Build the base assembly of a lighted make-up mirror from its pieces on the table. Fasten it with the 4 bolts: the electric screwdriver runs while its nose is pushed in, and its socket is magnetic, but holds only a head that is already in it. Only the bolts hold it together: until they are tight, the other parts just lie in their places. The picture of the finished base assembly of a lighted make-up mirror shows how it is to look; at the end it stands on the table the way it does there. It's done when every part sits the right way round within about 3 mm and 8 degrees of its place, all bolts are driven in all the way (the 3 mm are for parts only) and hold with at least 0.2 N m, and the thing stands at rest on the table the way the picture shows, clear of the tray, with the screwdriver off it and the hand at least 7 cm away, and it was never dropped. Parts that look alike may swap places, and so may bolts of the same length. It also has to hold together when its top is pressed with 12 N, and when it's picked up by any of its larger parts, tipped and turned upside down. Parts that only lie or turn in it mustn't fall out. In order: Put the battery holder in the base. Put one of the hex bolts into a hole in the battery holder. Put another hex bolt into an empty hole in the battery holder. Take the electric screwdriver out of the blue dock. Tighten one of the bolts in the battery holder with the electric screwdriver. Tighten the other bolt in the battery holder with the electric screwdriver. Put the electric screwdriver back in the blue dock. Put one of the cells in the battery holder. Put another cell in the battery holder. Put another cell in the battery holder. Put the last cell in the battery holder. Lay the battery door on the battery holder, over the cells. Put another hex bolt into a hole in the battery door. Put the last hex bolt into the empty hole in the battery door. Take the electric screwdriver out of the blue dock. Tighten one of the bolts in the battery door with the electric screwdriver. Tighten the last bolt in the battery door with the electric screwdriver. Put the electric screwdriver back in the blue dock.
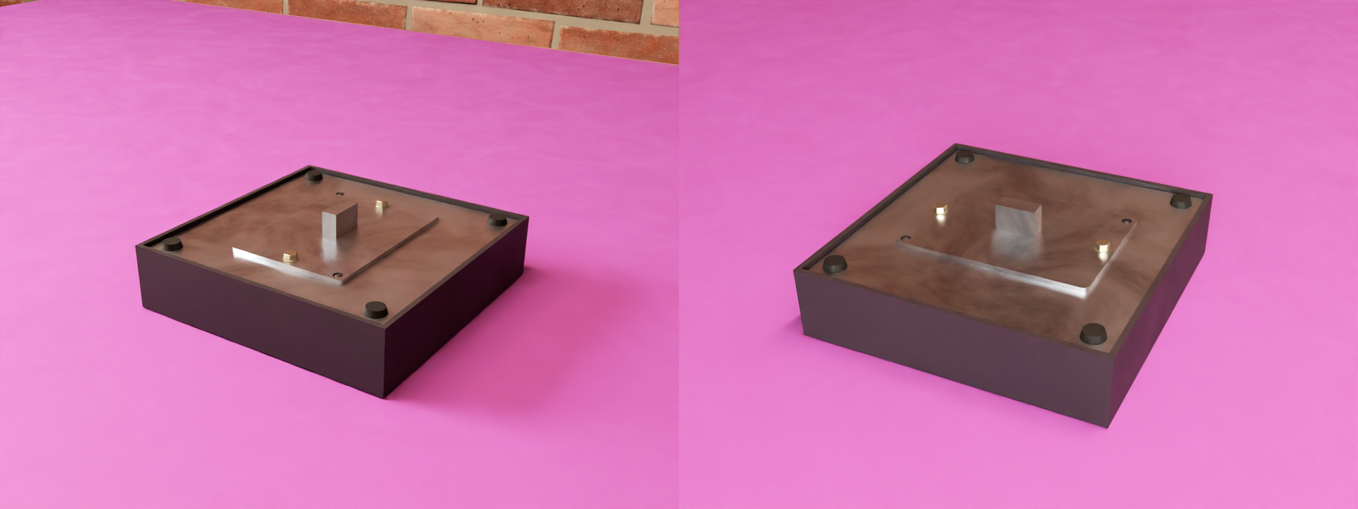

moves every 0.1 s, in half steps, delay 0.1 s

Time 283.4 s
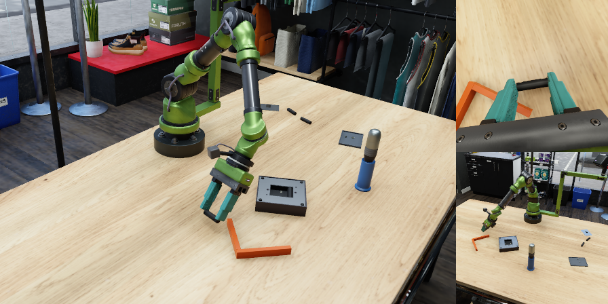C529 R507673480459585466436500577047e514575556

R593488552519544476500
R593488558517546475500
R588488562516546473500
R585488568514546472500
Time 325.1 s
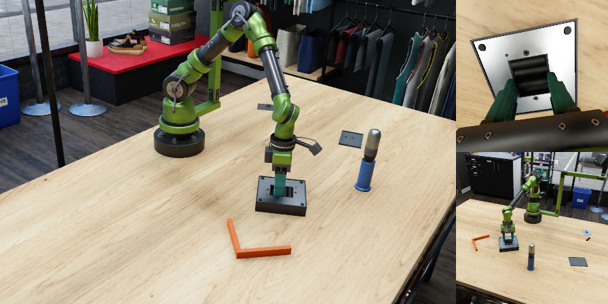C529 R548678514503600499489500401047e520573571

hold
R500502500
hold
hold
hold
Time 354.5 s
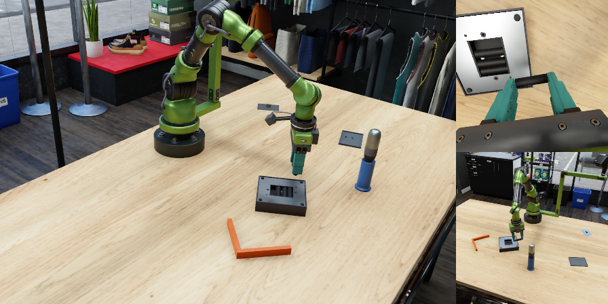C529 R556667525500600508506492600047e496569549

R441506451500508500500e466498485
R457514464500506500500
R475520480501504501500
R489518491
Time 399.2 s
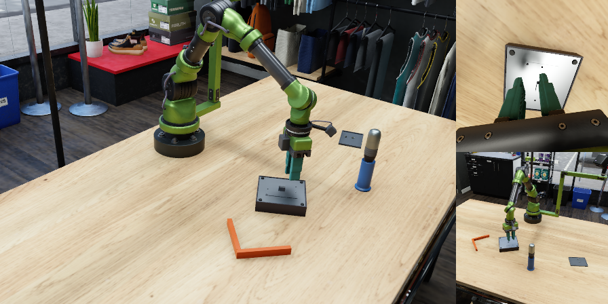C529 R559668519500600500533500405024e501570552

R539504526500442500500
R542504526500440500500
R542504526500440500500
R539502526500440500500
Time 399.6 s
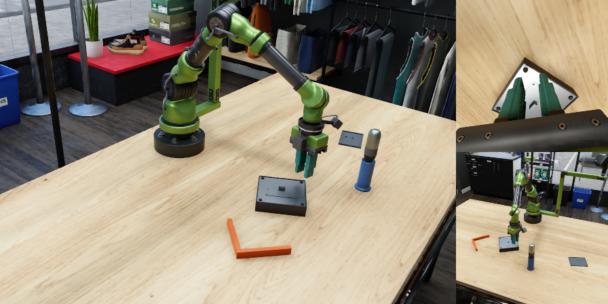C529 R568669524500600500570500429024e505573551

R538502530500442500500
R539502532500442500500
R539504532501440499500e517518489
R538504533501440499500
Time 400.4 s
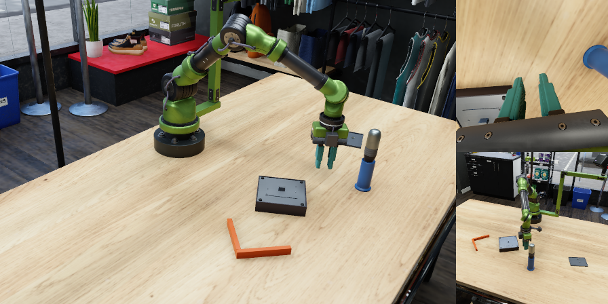C529 R584670538500600500600500510024e514579550

R536502540500442500500
R535502539500442500500
R533502540501440499500e521520502
R532504541500440500500
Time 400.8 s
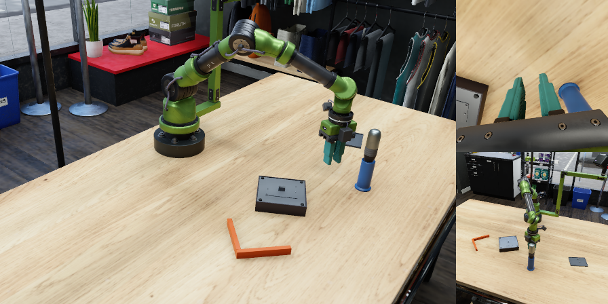C529 R591671547500600500586500552024e520583551

R532502541499442499500
R531502543500442500500
R531504546500440500500
R532506547500440500500
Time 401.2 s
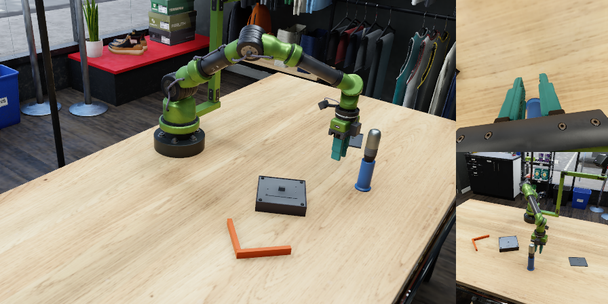C529 R598671557499600500555500583024e525587553

R531504546501442499500
R526504547500442500500e524522510
R526504547500440500500
R525502548500440500500
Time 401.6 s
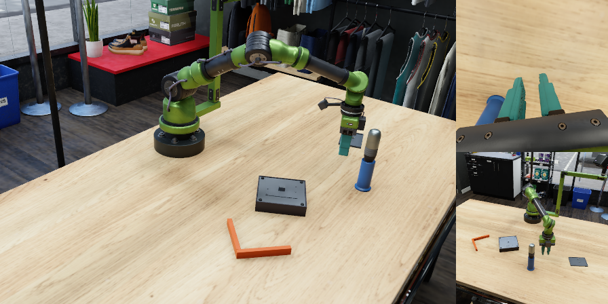C529 R604672567500600500514500599024e531592556

R525502548500440500500
R525502551501440499500
R525504551501442499500
R521502553500442500500
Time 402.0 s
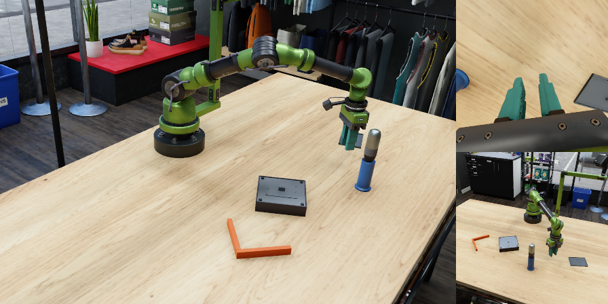C529 R609673578500600500470500595024e536596562

R519502554500440500500
R519502554499440499500
R518504555499440499500
R516502557500442500500
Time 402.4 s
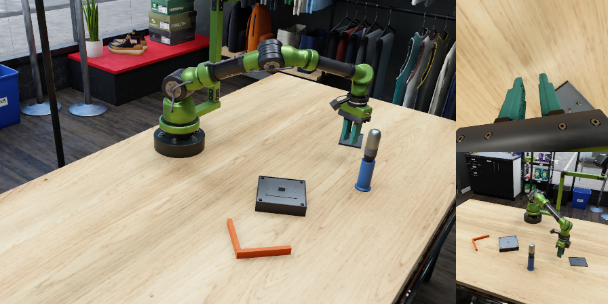C529 R613673589500600499431501573024e540599569

R516502557500442500500
R515504555500440500500
R515504555500440500500e517526531
R513504557501440499500
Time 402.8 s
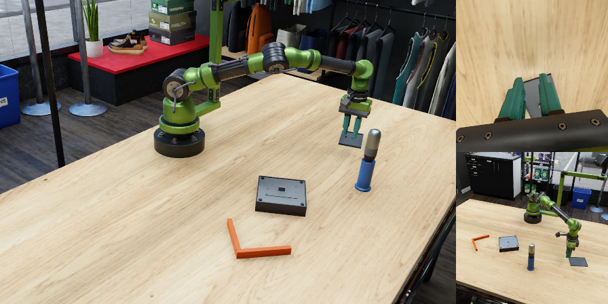C529 R616674601500600499407500536024e544604577

R511506557501444499500
R508508557500448500500
R506514547500458500500
R505520531500470500500
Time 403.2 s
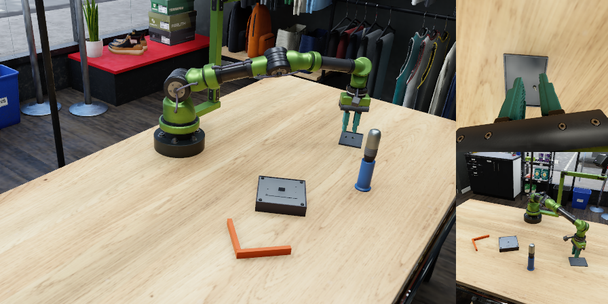C529 R618676613500600500400500499024e546609585

R504524516500482500500
R503526506500492500500
R501522501
R501516499
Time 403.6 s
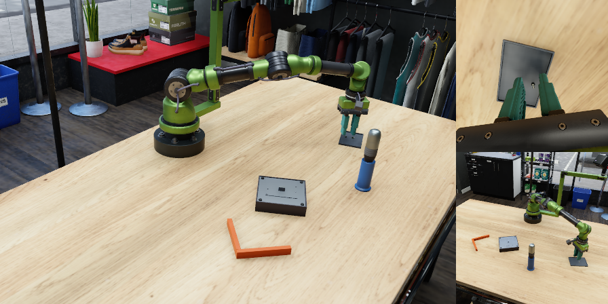C529 R619681615500600500400500491024e547613587

R501508499
hold
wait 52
R500500500500500500488
hold
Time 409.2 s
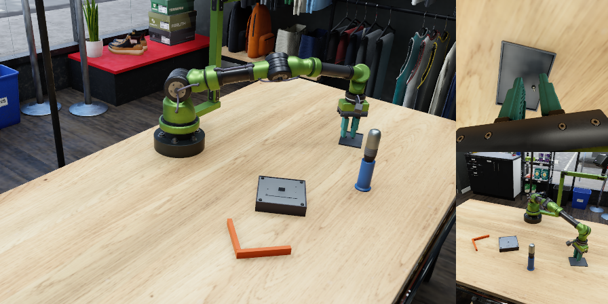C529 R619682615500600500400500491024e547613587

R500502500
R500504503500502500500
R500506503
R500506503500504500500
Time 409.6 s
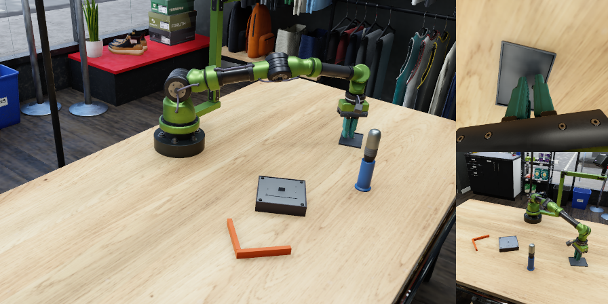C529 R619682615500600500400500492012e547613587

R500506503
R500508503500502500500
R500508500
R500506500
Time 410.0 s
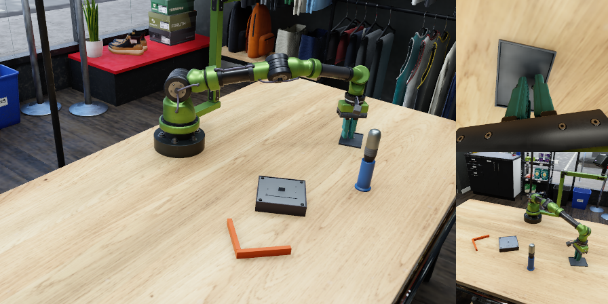C529 R619684616500600500400500494012e547614588

R500506500
R500506500
R500504500
R500502500
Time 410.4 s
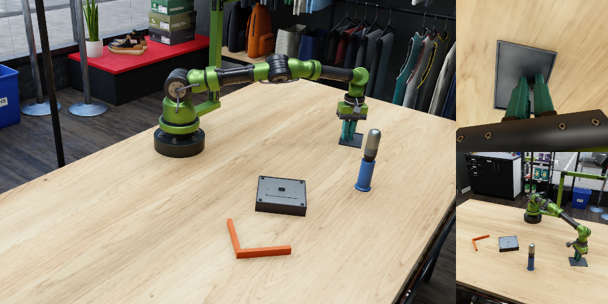C529 R619685616500600500400500494012e548615588

R500502500500502500488
hold
R500504500500500500500
hold
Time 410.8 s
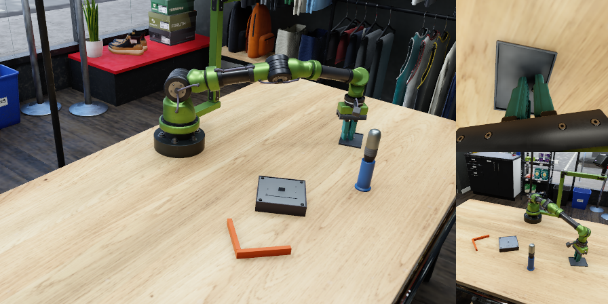C529 R619685616500600500400500495007e548615588

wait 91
R500502500
R500500500
R500494500
R500480500
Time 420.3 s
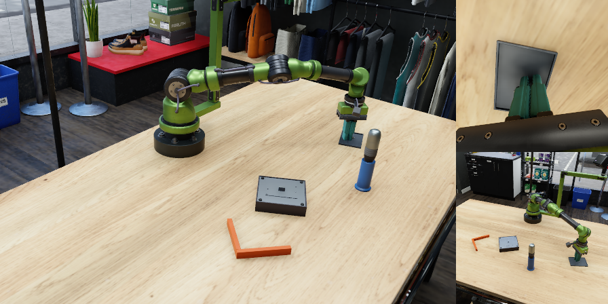C529 R619685616500600500400500494006e548615588

R500466497
R499458490497500500500
R497456475493502498500
R495460452486504500500
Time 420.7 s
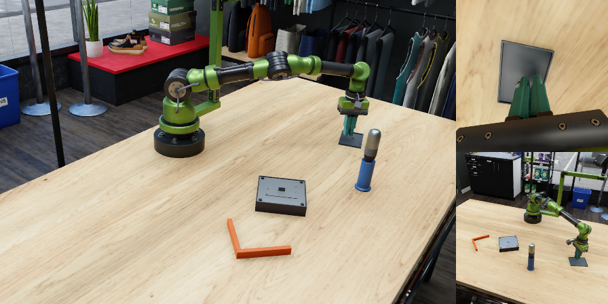C529 R619678614500600499400500494006e546610587

R491470428480506500500
R488484408475508500500e489472469
R482494395470510501500
R476498392469510502500
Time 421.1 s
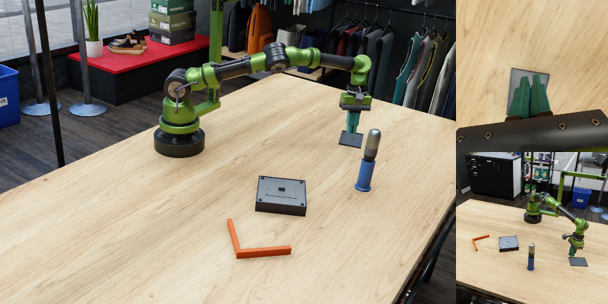C529 R617672598501599483400500499006e544603581

R472496391467508501500
R466496391467508501500
R460496391469510502500
R455496393467510504500e481474471
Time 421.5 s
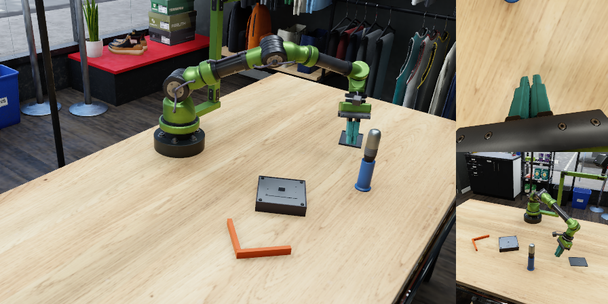C529 R610672574498592460400500506006e539596575

R448494398466510505500
R445492403466510505500
R440492407466510505500
R436492409466510505500
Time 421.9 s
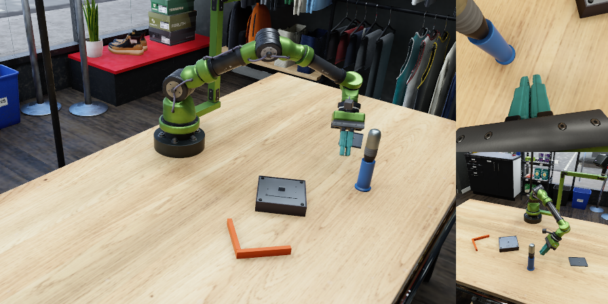C529 R599670552492579439401500513006e535590571

R435492410466510505500e485482487
R432492413465510507500
R425494417466510508500
R422494423466510508500
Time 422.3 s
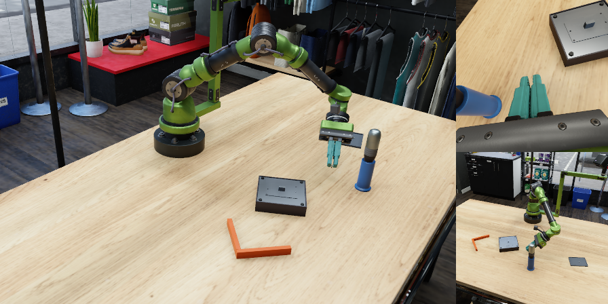C529 R584669533484561422402500520006e532586569

R420494427465512509500
R422494434465512509500e501504496
R427496443469510508500
R438502457476508507500
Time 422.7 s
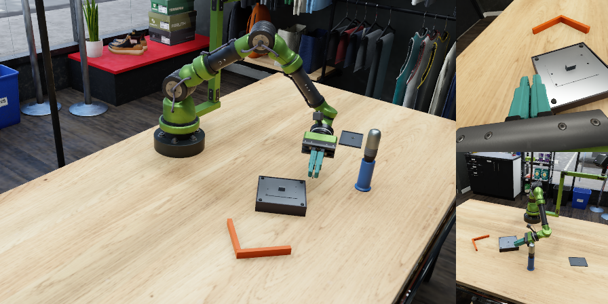C529 R567668517474538411404500528006e532587569

R455510471483506505500
R475514483490502504500
R489514491
R497510497499500501500
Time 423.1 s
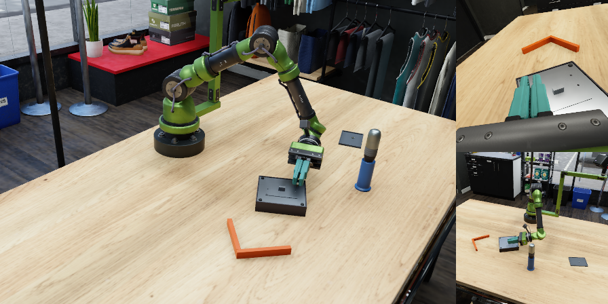C529 R559670512470527409405500531006e534589568

R500506500
hold
hold
hold
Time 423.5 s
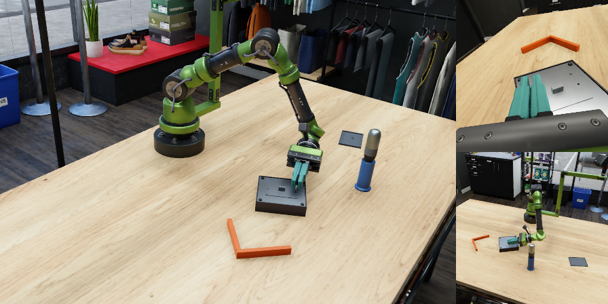C529 R559671512470527408405500531006e534590568

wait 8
R500502500
R500504500
R500506500
R500508500
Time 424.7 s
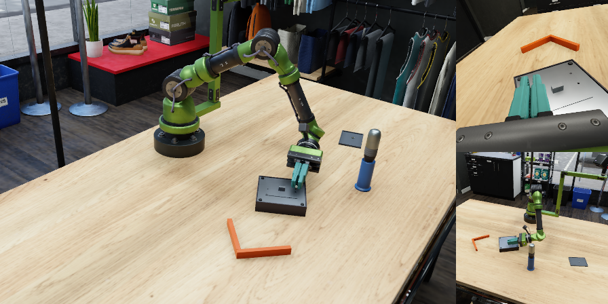C529 R559671512470527408405500531006e535591568

R500508500
R500506500
R500504500
R500504500
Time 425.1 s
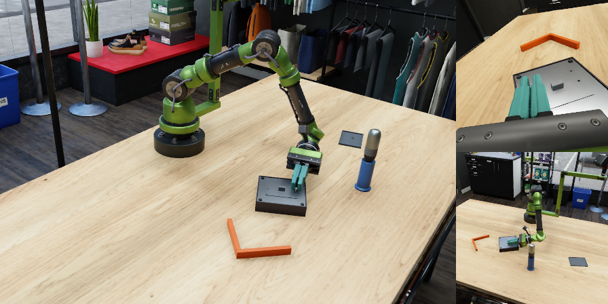C529 R559673512470527408405500531006e535592568

hold
R500502500
R500502500
R500504500
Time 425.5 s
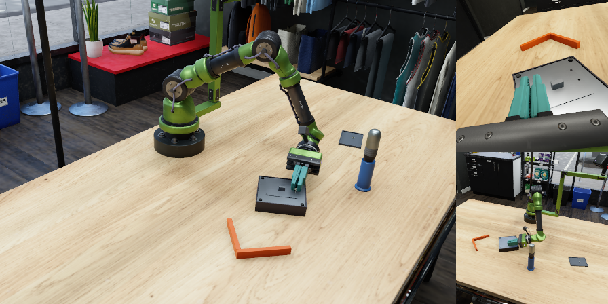C529 R559673512470527408405500531006e535592568

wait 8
R501500501
hold
R500502500
hold
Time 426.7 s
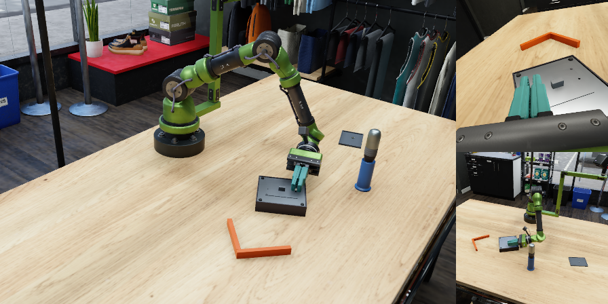C529 R559674512470527408405500531006e536592568

R500502500
R500504500
hold
R500502500501500499514
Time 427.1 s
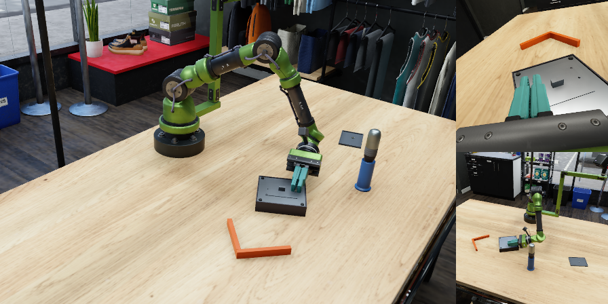C529 R559674512470526408405500531006e536593568

R500502500501500499507
hold
hold
hold
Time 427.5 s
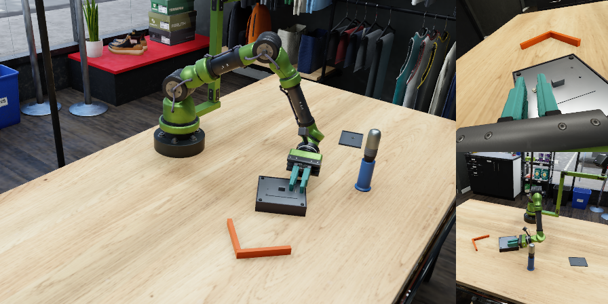C529 R559674512470527409405500531013e536593568

hold
hold
hold
hold
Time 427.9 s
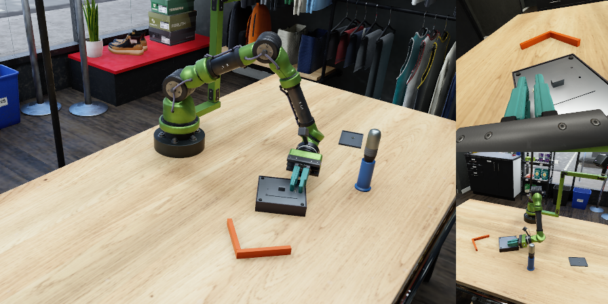C529 R559674512470527409405500531013e536593568

hold
hold
hold
hold
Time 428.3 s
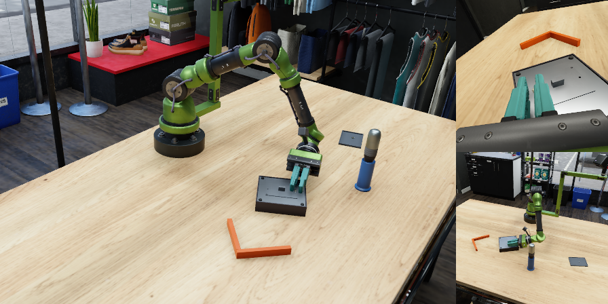C529 R559674512470527409405500531013e536593568

hold
hold
hold
hold
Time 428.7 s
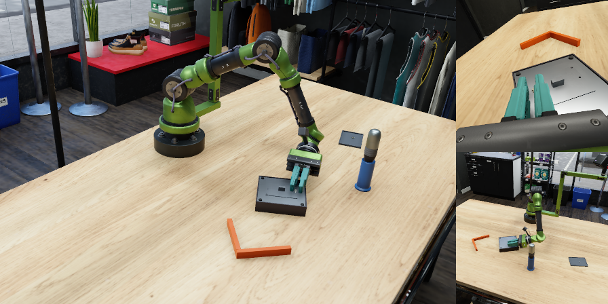C529 R559674512470527409405500531013e536593568

hold
hold
hold
hold
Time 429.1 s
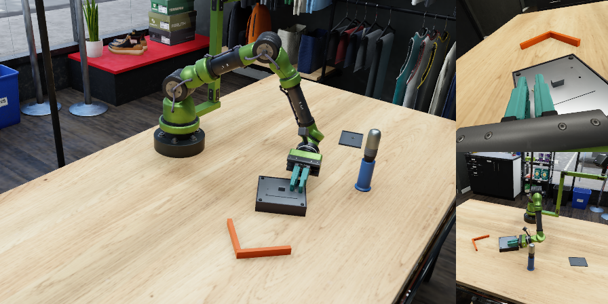C529 R559674512470527409405500531013e536593568

hold
hold
hold
hold
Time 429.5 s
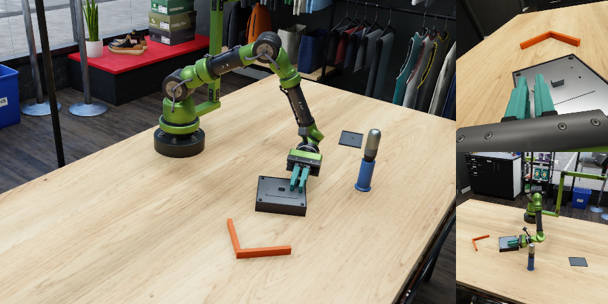C529 R559674512470527409405500531013e536593568

hold
hold
hold
hold
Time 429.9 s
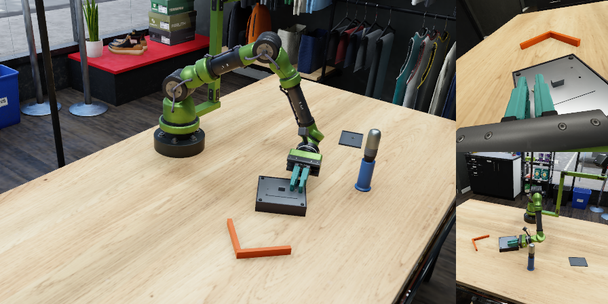C529 R559674512470527409405500531013e536593568

hold
hold
hold
hold
